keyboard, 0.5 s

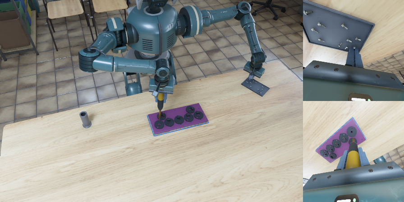R 52 845 714, 1 100 0, -99 0 12, 30. L 651 1014 1045, 20 96 22, -74 0 67, 2. Base. Camera 1031, 1 77 64, 100 -1 0

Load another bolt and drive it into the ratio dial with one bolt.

R> f4 x30 L> a1 r8 s1 x2
